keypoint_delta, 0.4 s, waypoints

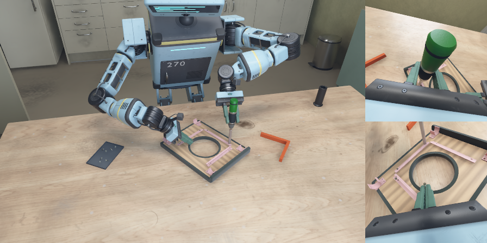R 21 840 969, 72 69 6, 9 -1 -100, 2. L 196 717 957, 8 56 -82, -100 0 -9, 31. Base. Camera 876, -1 60 80, 100 1 0

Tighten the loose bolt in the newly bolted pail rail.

R500502500500502496499502505 L499508500530499503468499498 B500500500
